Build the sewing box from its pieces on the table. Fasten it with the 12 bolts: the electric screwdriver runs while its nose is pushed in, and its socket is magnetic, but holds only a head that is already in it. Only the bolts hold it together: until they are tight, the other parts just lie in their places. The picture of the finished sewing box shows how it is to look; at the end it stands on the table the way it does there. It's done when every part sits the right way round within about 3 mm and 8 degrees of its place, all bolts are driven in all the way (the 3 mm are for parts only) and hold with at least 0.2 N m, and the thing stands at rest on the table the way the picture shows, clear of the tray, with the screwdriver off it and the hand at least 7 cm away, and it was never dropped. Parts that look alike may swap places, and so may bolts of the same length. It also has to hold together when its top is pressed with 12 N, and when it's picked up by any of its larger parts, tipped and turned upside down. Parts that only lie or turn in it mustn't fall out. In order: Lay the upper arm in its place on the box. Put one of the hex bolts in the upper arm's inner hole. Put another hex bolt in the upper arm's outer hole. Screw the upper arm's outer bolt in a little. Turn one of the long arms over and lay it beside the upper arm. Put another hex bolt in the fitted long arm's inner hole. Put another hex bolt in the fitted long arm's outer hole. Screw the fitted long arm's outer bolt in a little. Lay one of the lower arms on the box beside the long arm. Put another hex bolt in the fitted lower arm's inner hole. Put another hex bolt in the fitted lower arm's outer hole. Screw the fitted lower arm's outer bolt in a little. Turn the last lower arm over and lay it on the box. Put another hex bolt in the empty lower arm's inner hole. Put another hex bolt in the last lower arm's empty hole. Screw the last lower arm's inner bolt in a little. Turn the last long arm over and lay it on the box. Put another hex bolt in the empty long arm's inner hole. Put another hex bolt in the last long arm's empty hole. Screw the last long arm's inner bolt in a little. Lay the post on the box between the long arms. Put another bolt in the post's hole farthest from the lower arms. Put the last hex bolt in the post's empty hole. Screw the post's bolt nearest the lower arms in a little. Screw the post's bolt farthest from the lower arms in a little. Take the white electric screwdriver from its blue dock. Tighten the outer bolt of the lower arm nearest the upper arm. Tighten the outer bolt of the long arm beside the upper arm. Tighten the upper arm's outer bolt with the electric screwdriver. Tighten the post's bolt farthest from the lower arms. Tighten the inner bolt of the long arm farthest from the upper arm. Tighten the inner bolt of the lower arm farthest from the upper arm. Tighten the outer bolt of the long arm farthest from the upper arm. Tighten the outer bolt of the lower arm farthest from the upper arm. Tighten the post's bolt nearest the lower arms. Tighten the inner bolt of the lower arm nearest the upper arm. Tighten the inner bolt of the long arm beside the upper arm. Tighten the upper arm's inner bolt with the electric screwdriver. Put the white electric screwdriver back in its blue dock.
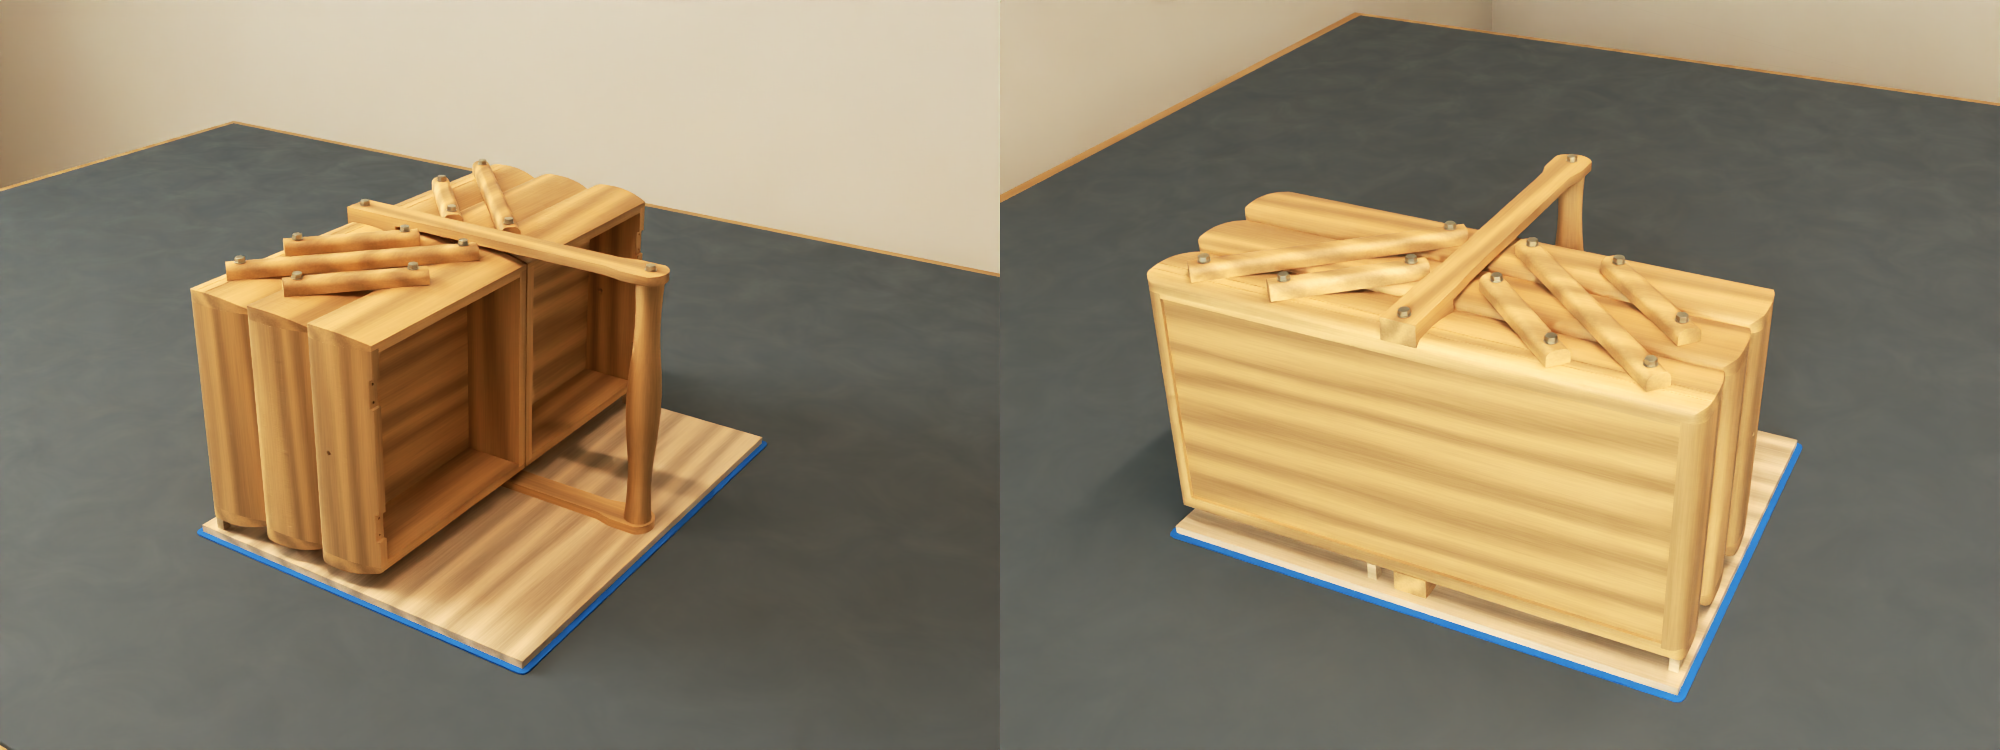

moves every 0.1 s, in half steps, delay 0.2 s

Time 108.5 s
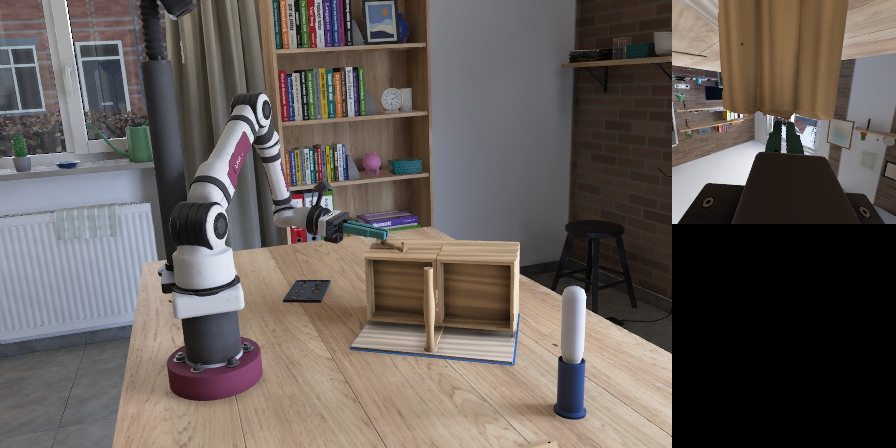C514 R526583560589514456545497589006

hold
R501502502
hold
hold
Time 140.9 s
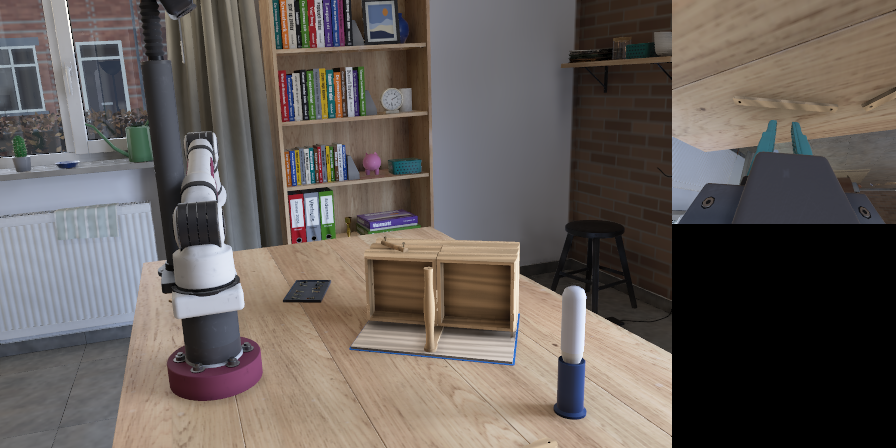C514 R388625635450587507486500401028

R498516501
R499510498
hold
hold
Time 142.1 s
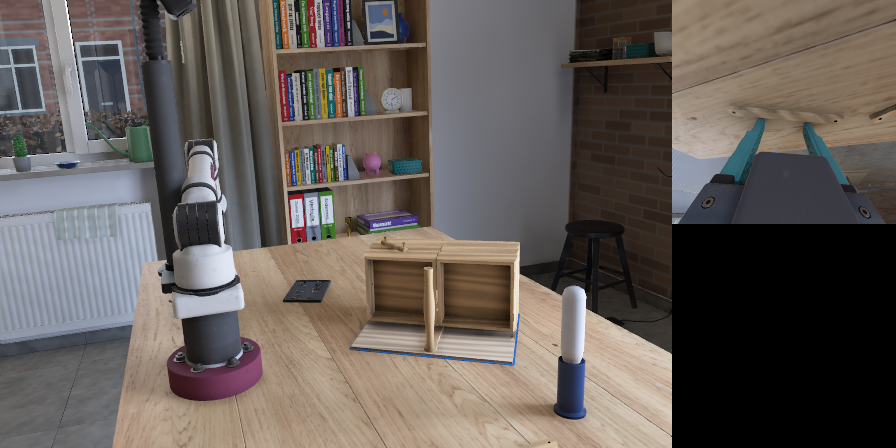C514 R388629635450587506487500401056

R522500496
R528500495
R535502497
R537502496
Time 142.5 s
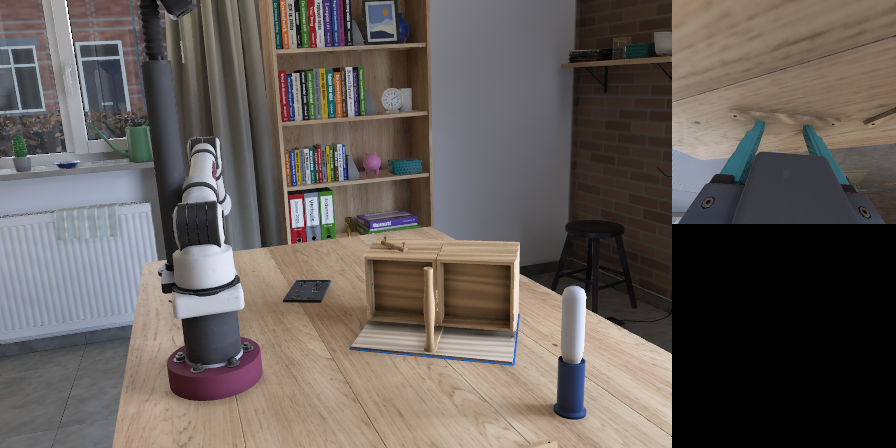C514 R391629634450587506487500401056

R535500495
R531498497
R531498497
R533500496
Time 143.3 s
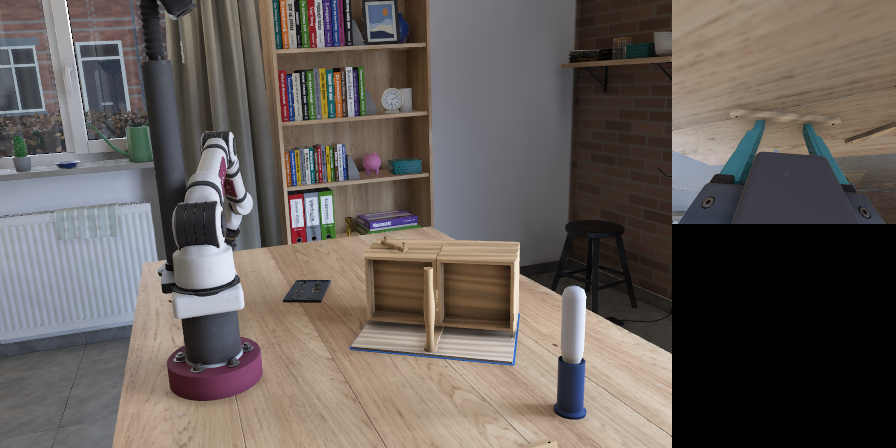C514 R406629632450586507487500401056

R528502494
R525502497
R521502498
R516500498
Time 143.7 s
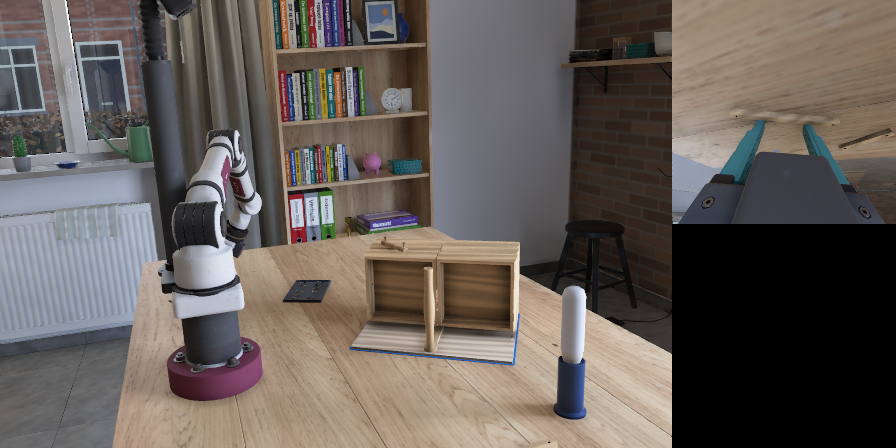C514 R411629631450586506487500401056

R514500497
R510500498
R506500498
hold
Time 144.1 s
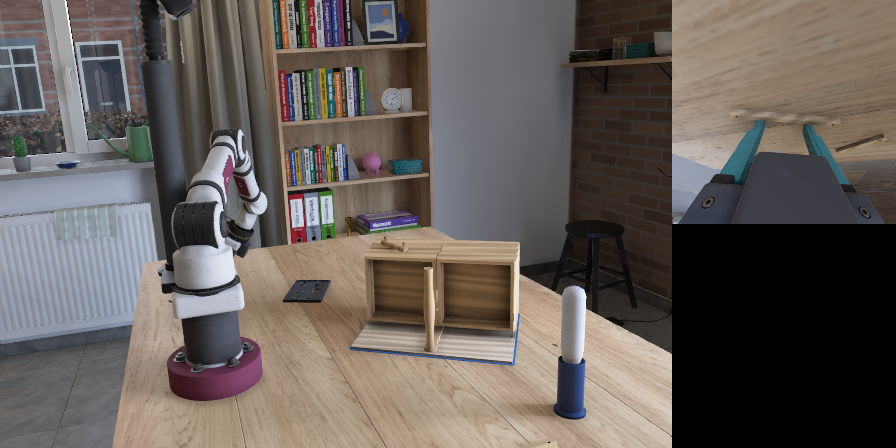C514 R414629631450587506487500401056

hold
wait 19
R498500501
R494498502
R493492503
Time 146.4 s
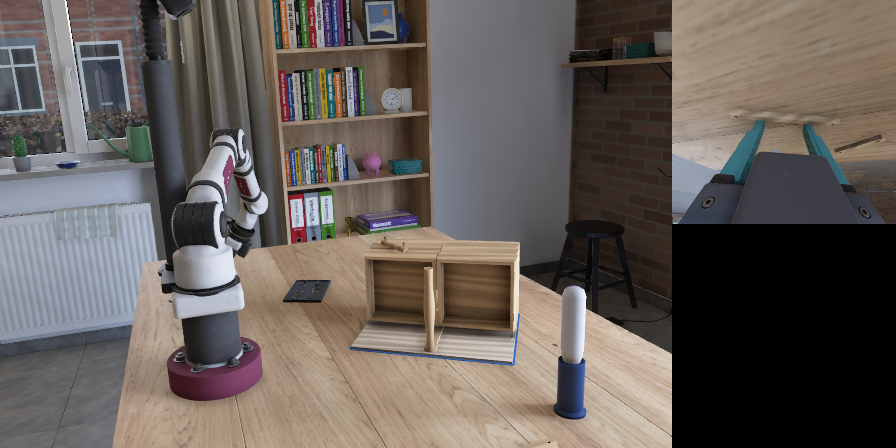C514 R415629631450587506487500401056

R496482500502498499500
R501474497504492499500
R503480497509482494500
R502490499511474489500
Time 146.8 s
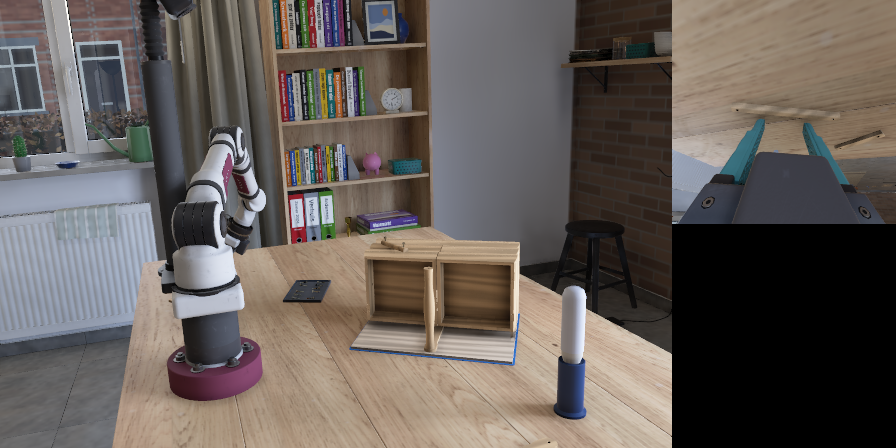C514 R414627631451587506488501401056

R502496499512468487500
R503496501513466489504
R503496501511466489500
R502496499510468487500
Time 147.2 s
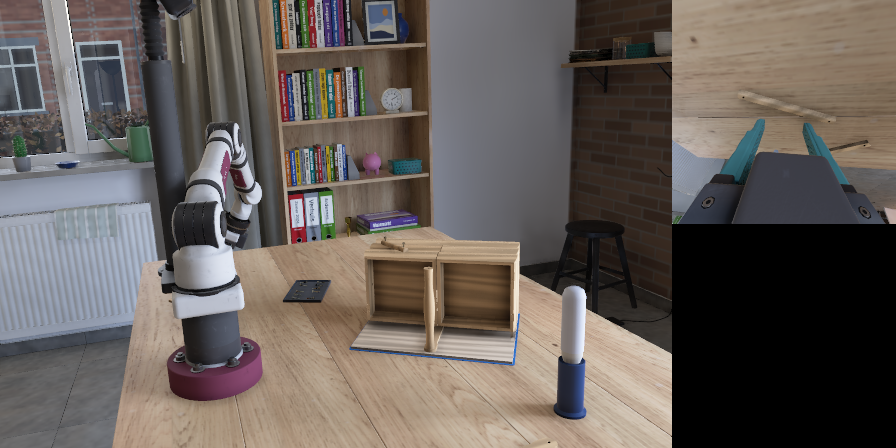C514 R415624631455589505505508400056

R502496499510468487500
R502494499510466487500
R500494500510466487500
R500496500510466487500
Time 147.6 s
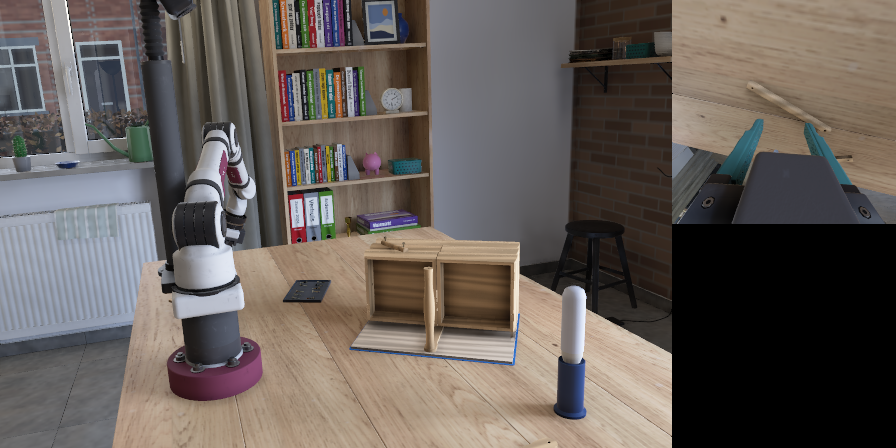C514 R415623631463593502533515407060

R500496500510466487500
R502494499508466488500
R502496499508466488500
R502496499508466488500
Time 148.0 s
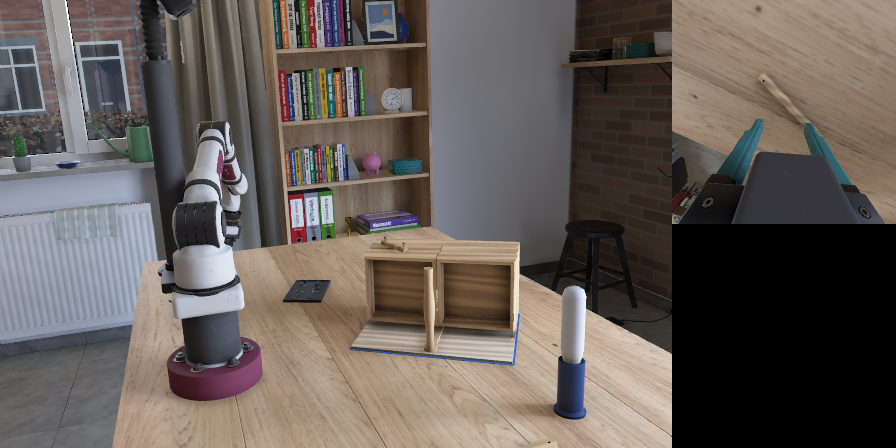C514 R415622631471596500557517419060

R502496499506466487500
R504496499506466487500
R504498499506466487500
R504498500506464487500
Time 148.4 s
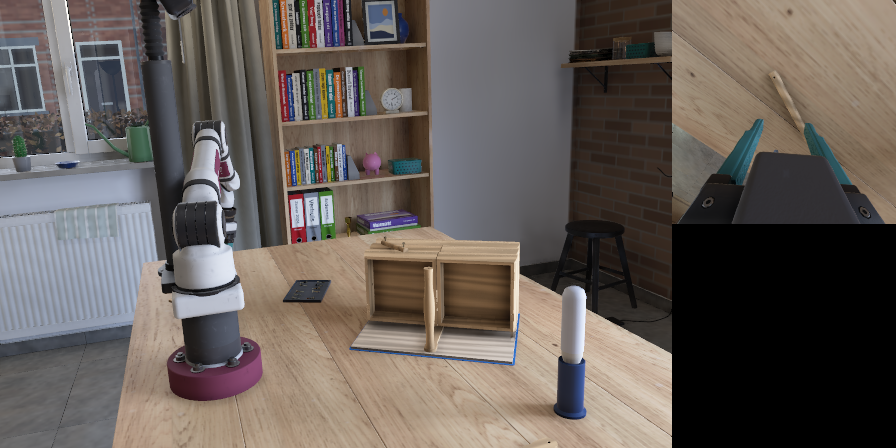C514 R415621631480598499576515437060

R504498500504464488500
R504496499503466486500
R502496499503466486500
R502496499504468488500
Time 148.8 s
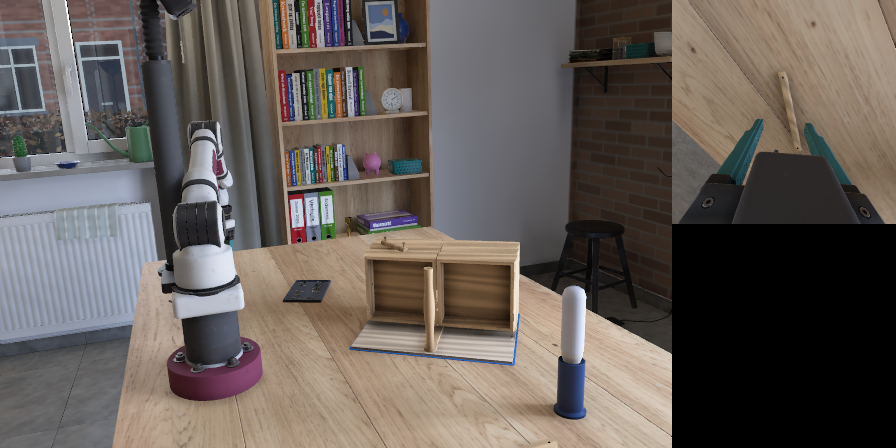C514 R416621630489599499591509460060

R504496499502472489500
R504496499501476491500
R506500498500486494500
R509502496500494496500
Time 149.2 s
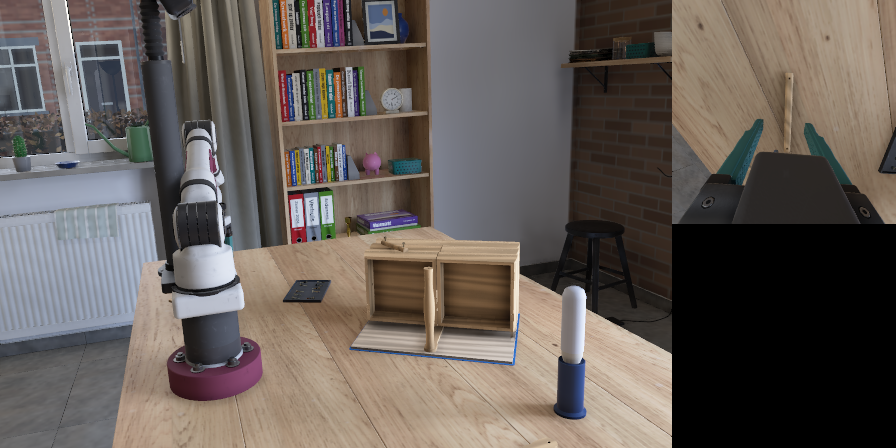C514 R417620630498600499598502479060

R507502497
hold
hold
hold
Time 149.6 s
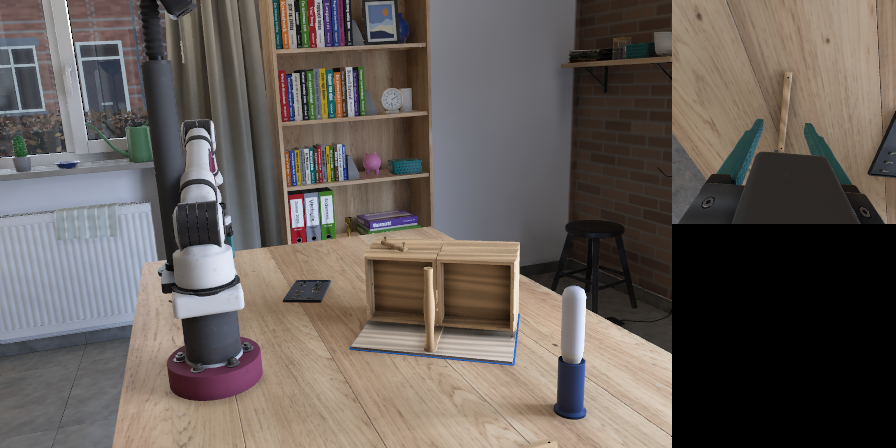C514 R418620630501600500599499486060

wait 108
R500508500500500500466
R501528502
R501542502
R501538502
R499528503
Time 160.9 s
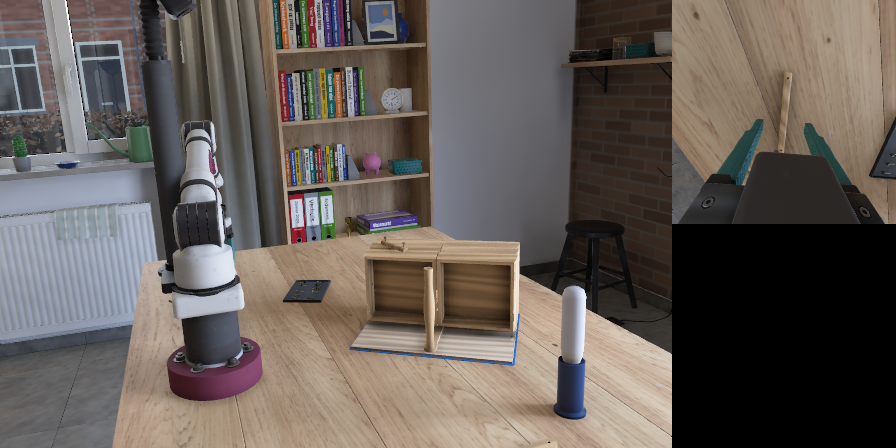C514 R418623630501600499599499486054

R501520502
R501514502
R501508502
R500506500
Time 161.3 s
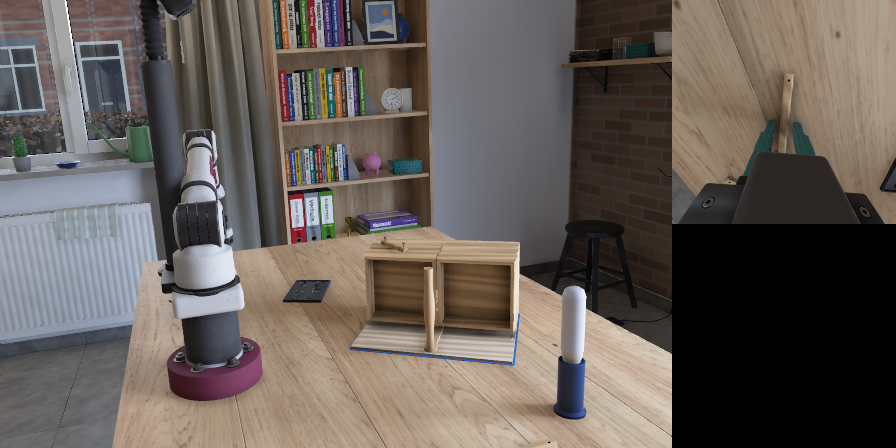C514 R418629630501600499599499486026

hold
hold
R500500500500500500474
hold
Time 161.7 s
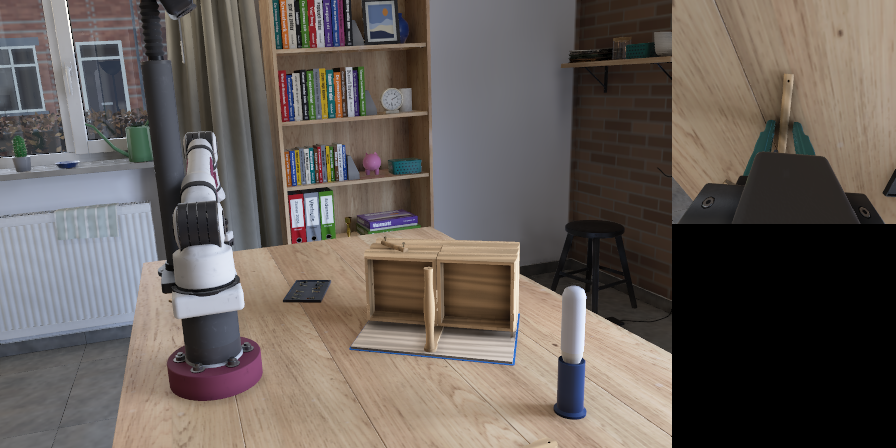C514 R418631630501600500599499486026

hold
hold
hold
hold
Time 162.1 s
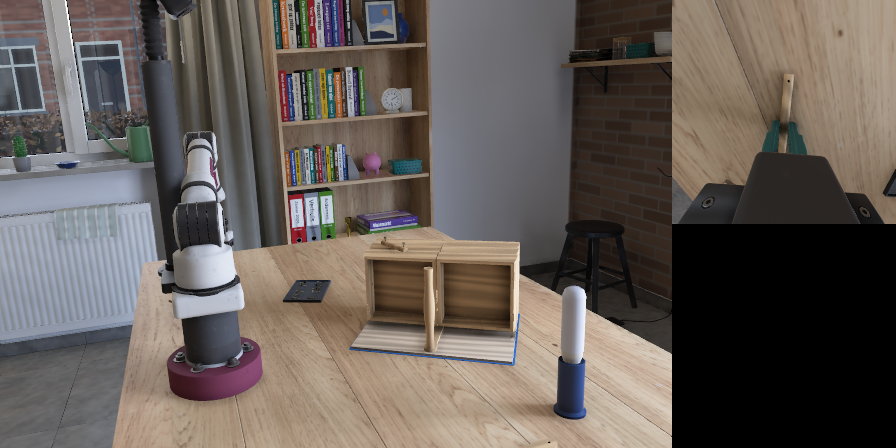C514 R418631630501600500599499486012

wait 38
R503492501
R510474498
R523456498
R545444500502496499500
R565440502504494499500
R580444501504492499500
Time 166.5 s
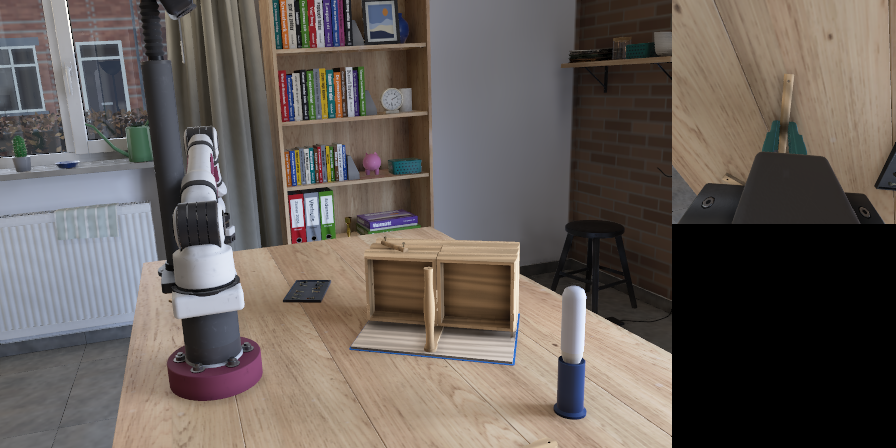C514 R421626630501600500599499486011

R591452497501490497500
R600456491501490497500
R602456486502490495500
R600454482502488495500
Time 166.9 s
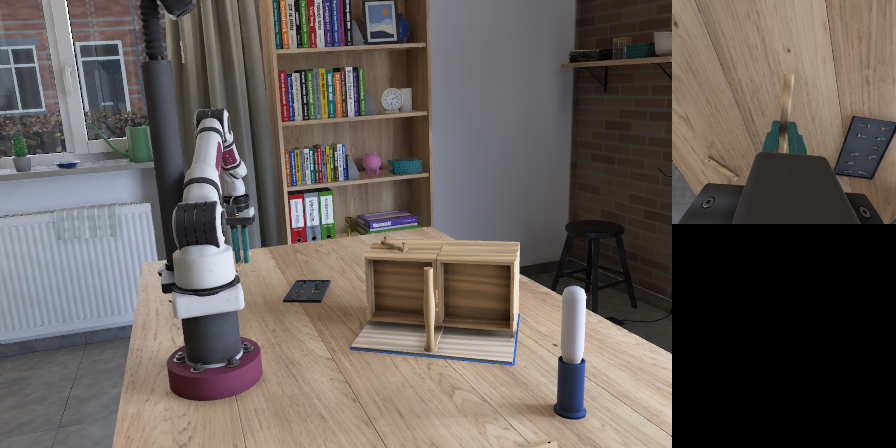C514 R437614630501600503600499492011

R597454479500486496500
R596452475500484496500
R596450471500484496500
R595452467500484494500
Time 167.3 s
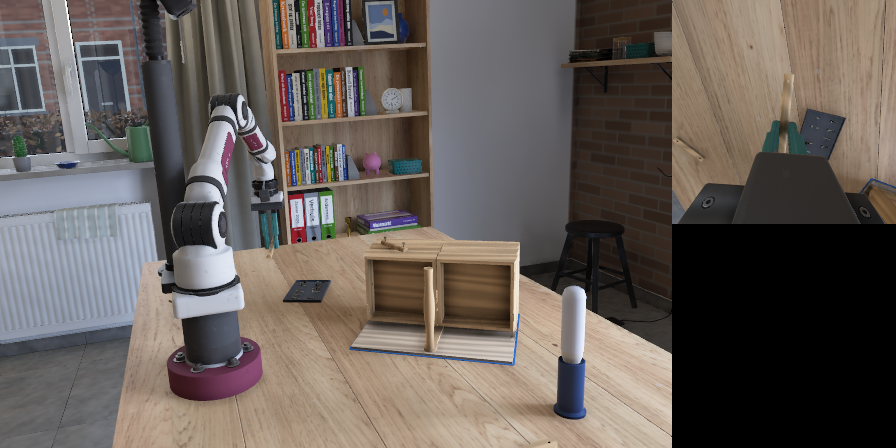C514 R455606627502600505600498499011

R593456464500484494500
R588462457500484494500
R589466452498486494500
R588468446498486494500
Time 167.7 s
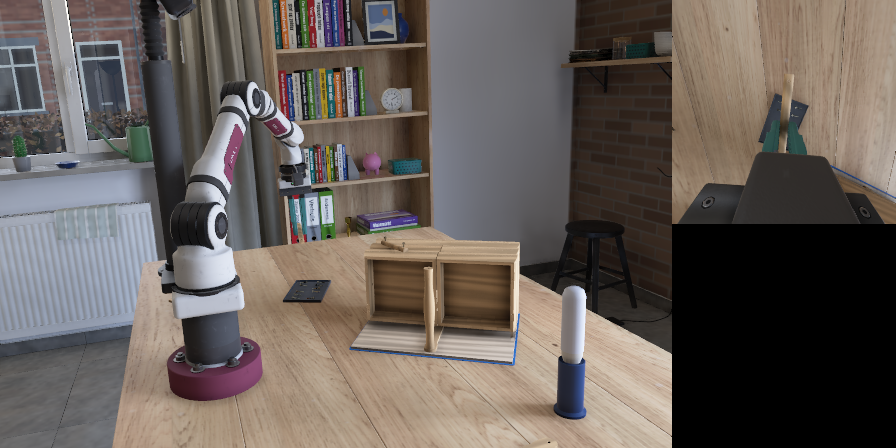C514 R475595621504600507599495511011

R589470442498486494500
R588474440496488495500
R588478440496488495500
R587480436496488495500
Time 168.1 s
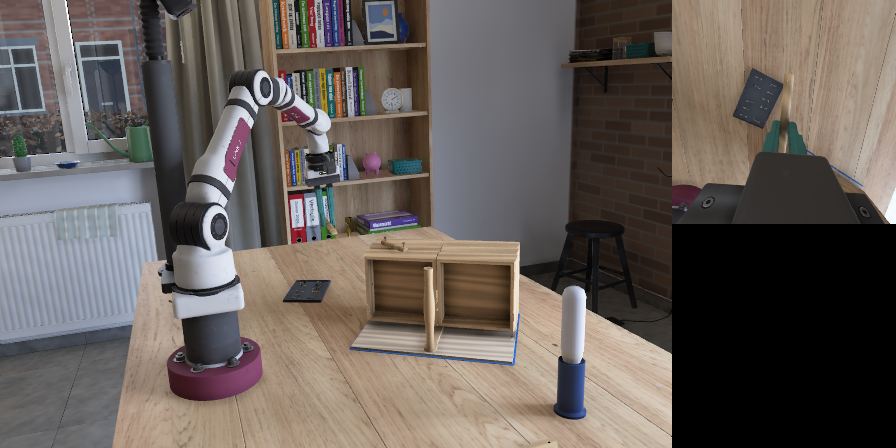C514 R496587609507599507597492523011

R582482429494488496500
R578486424495486498500
R574488420495486498500
R567490414494488500500
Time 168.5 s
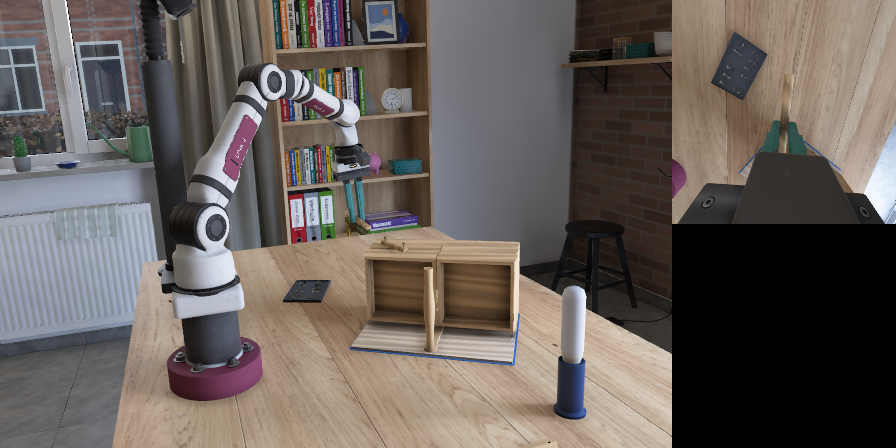C514 R513583595508600506594491531011

R563496409494488502500
R557502409493488505500
R549506410493490505500
R539512418493490505500
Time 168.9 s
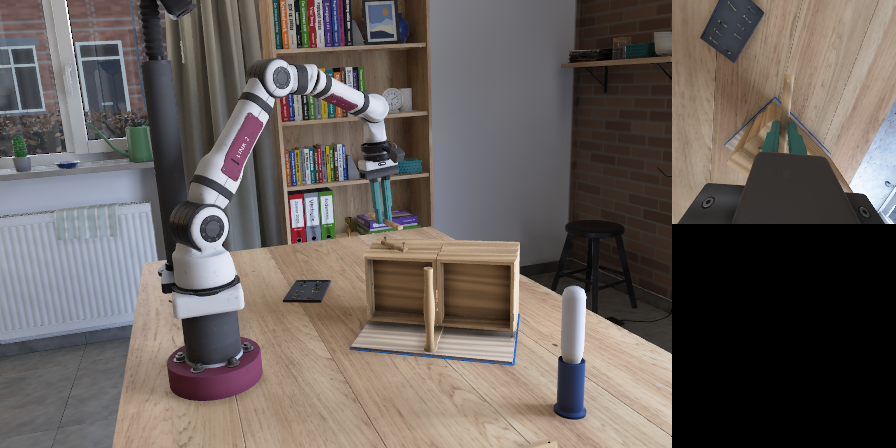C514 R528581577507600504591492541011

R527516431496492506500
R516520453496494506500
R509520473
R502514489
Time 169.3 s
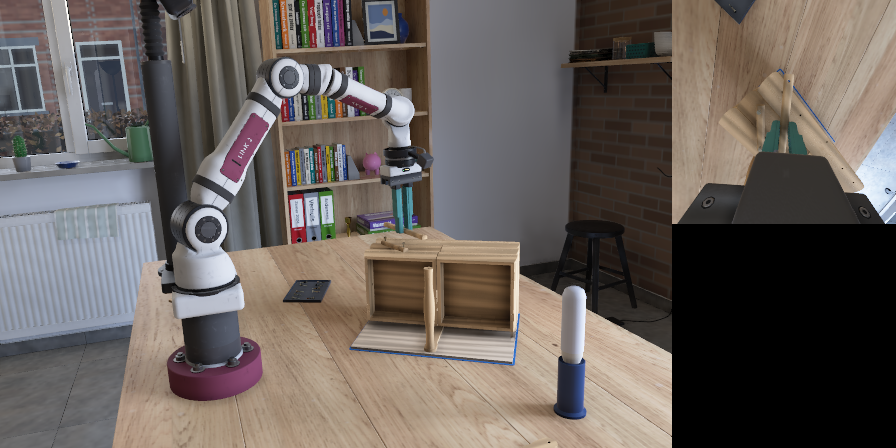C514 R536583560502600501588498547011

hold
R500500500
hold
hold
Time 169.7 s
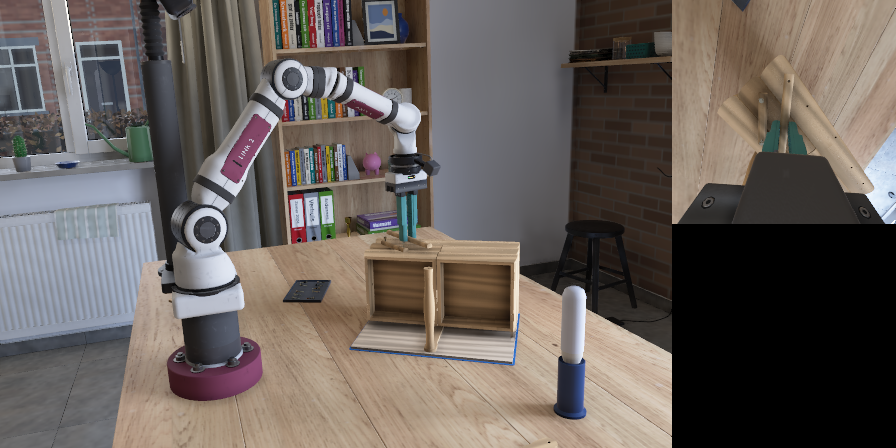C514 R537586557501600500588499548011

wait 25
R500502500
R500506500
R498510501
R498510501
R499508503
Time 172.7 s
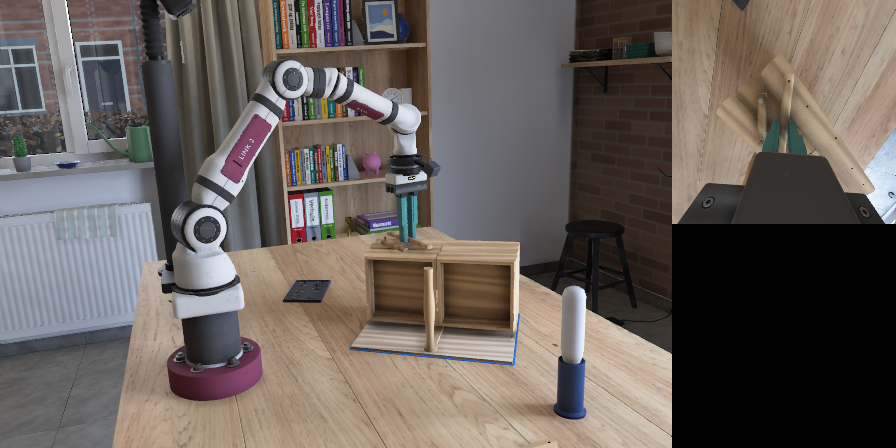C514 R537587557501600500588499548011

R500506500
R500504500
R500504500
R500504500500500500515
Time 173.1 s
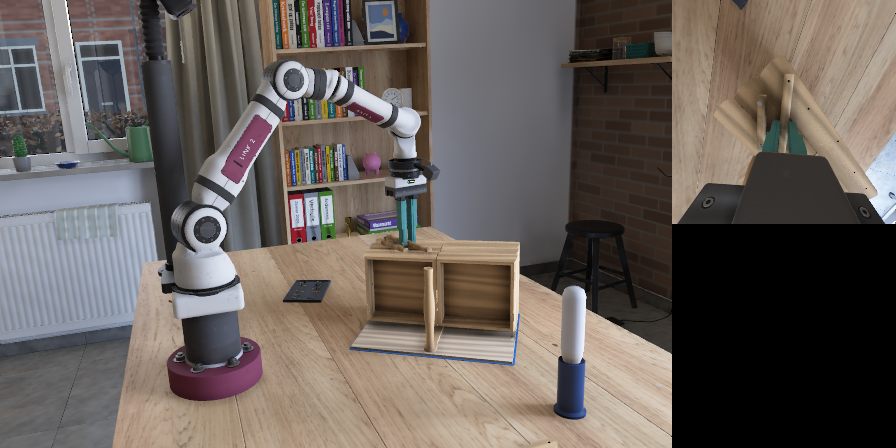C514 R537588557501600500588499548011

R500502500500500500509
hold
hold
hold
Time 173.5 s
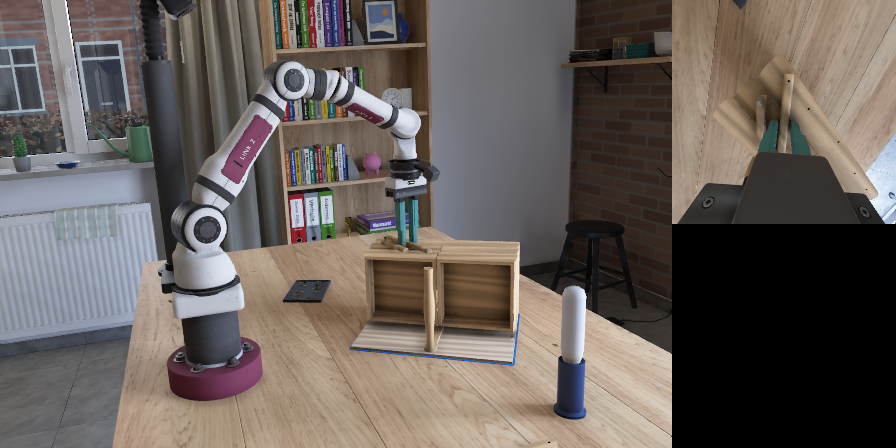C514 R537589557501600500588499548018

hold
hold
hold
hold
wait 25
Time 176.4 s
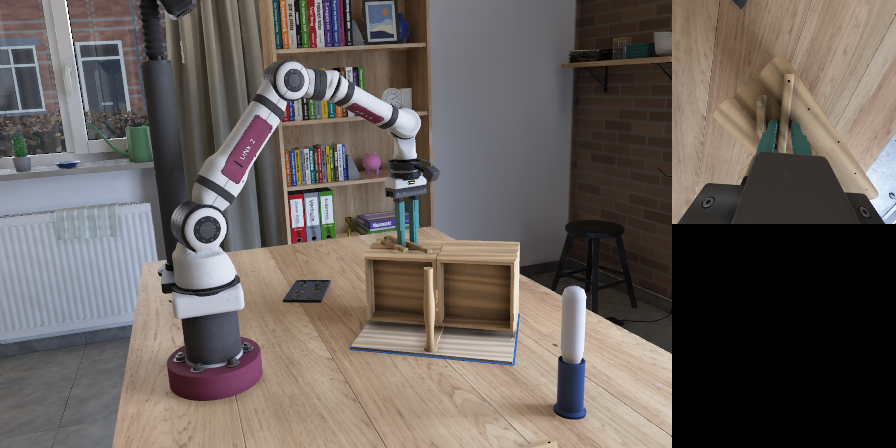C514 R537589557501600500588499548020

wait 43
R500500500
R500496500
R498490501
R499478503500504500500
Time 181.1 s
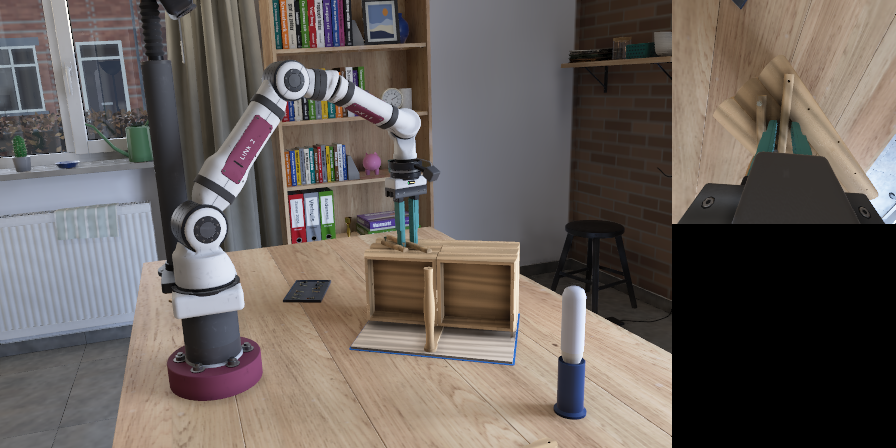C514 R537589557501600500588499548020

R498470505501510497500
R494468507504520494500
R487470510506530493500
R479474517506534493500
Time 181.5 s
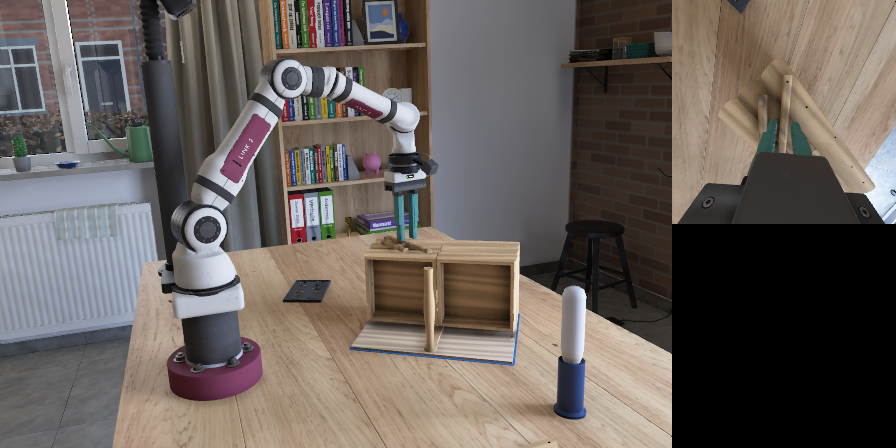C514 R536585558502600500589498545020

R475478523507536495503
R469484529506536498500
R464488535506536498500
R461492539507536497500
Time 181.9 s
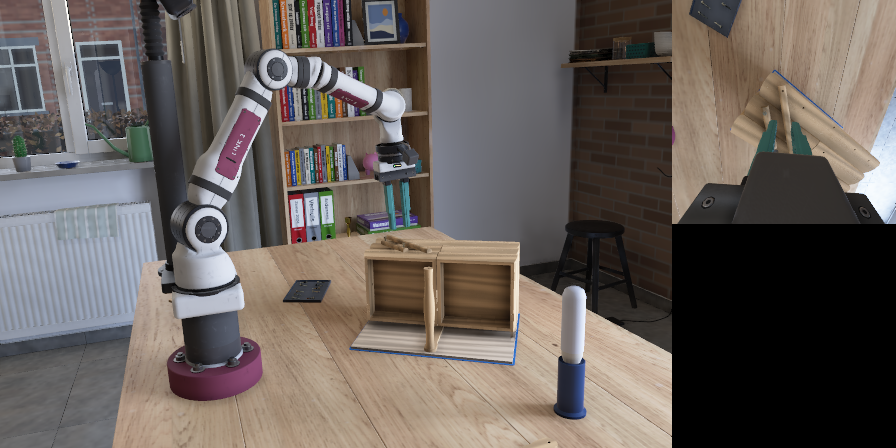C514 R532579561507600504597492523020

R459494538508536499495
R455494539509536501500
R452494542510536503500
R450498541510536503500
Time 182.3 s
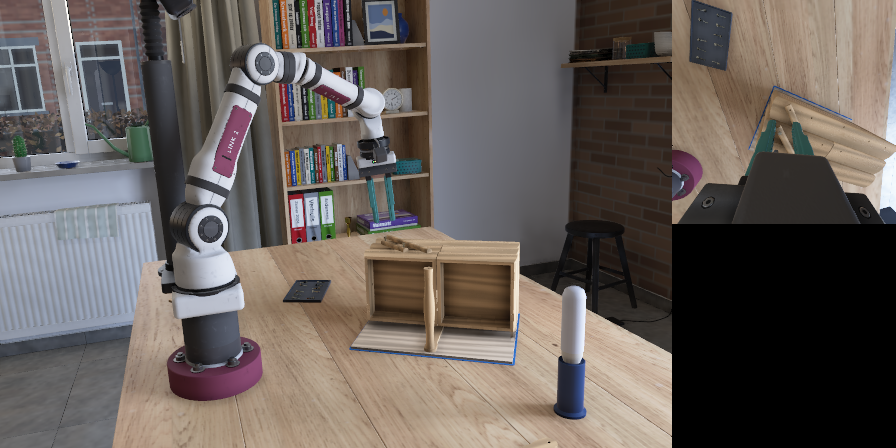C514 R524577569511599506599489496022

R449502539508536503500
R450504541509536505500
R448508542509536505500
R445510541509536507500
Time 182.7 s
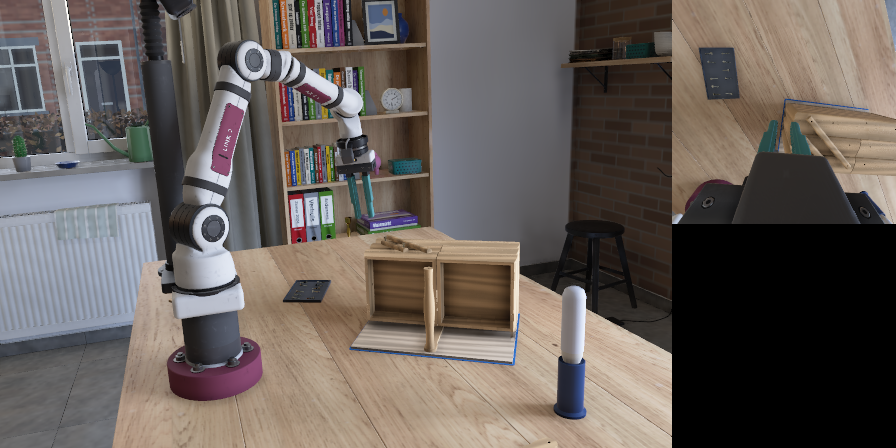C514 R514576578512599509595491469018

R444514539509534507500
R444518539507534508500
R444522539506536509500
R446528538506536509500
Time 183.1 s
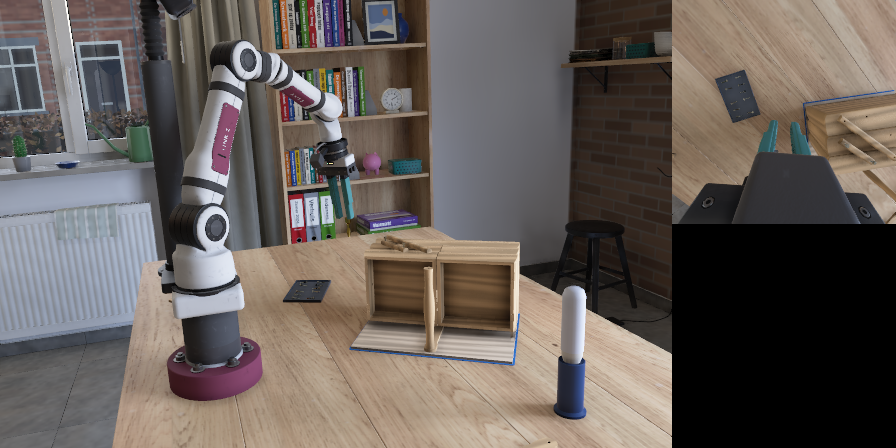C514 R503579586512599512583496445018

R446532538506536509500
R447534536506536509500
R448536531504536509500
R447540529502536510500
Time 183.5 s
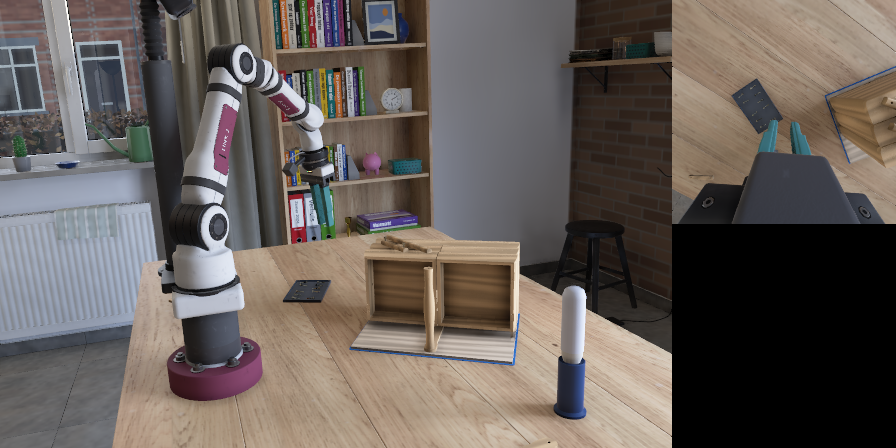C514 R493583594510599512568502427018

R449546529502536510500
R453550527500536511500
R457554523499536509500
R463560521497534508500
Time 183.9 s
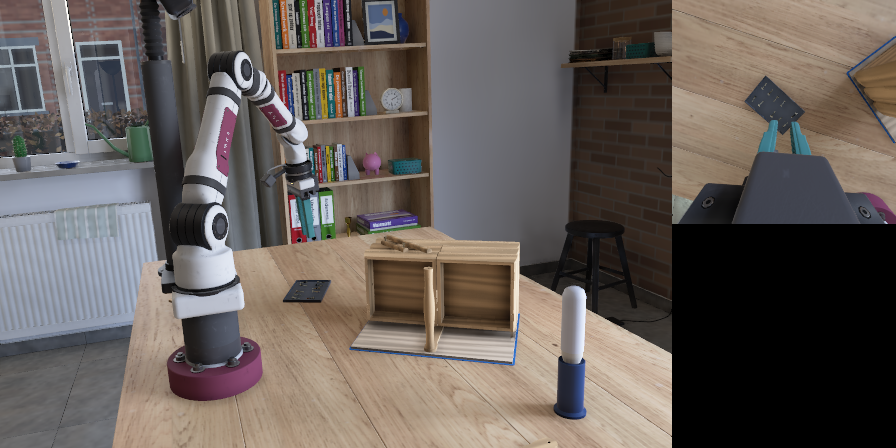C514 R482591600508599511546506412018

R469568519495534509500
R475576514494536507500
R484578508493534505500
R491574506493528505500
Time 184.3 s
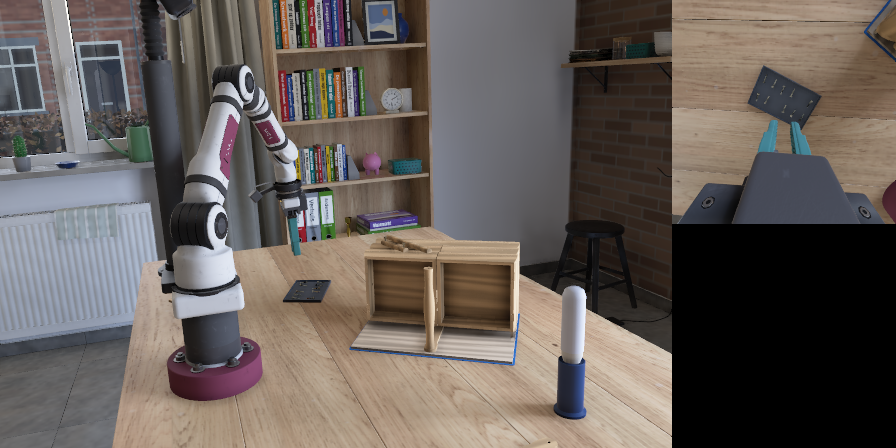C514 R472605606504600506518505402018

R497566503493522505500
R499552503496514501500
R501536502500508500500
R500518500
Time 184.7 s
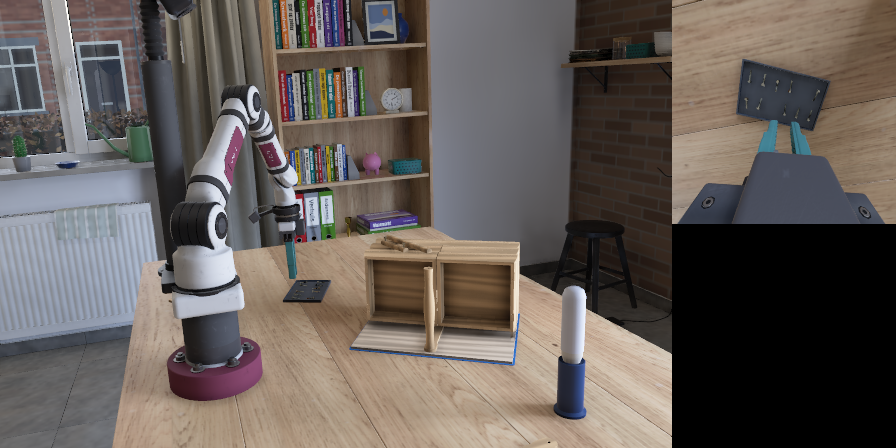C514 R470619607502600500499500400018

hold
hold
hold
hold
